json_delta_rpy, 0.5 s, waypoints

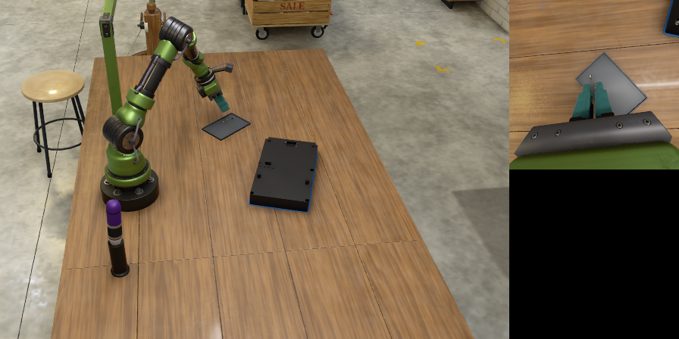R 318 364 825, 46 4 -89, 10 -99 1, 11. Camera 143 -1389 1902, 13 78 -61, 99 -14 3

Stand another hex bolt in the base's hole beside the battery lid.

{"arm": {"position": {"x": 0.5, "y": 5.3, "z": -21.4}, "rotation": {"roll": 0.6, "pitch": -0.2, "yaw": 2.1}}}
